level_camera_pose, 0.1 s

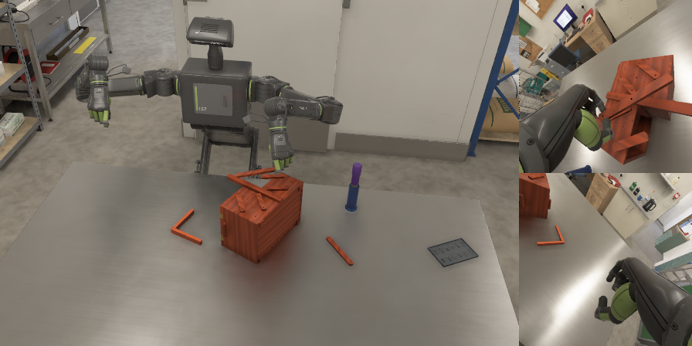R -546 1012 1644, 0 100 0, 13 0 -99, 19, tips 17 23 106, 17 70 108, 6 44 74, -10 40 66, -22 39 60. L 73 1079 1451, 2 100 0, -17 0 99, 5, tips 17 -33 106, 18 -60 107, 7 -45 63, -10 -43 56, -22 -42 51. Base. Camera 2090, 1 60 80, 100 -1 0
R363753661500600500513500401019t500500500i500500500m500500500r500500500l500500500 L518770613502600500483500599005t500500500i500500500m500500500r500500500l500500500 B500500500

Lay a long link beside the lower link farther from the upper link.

R364753661500600500513500401019 L530772616502600501490500600000t500495498i501506496m500501501r500501500
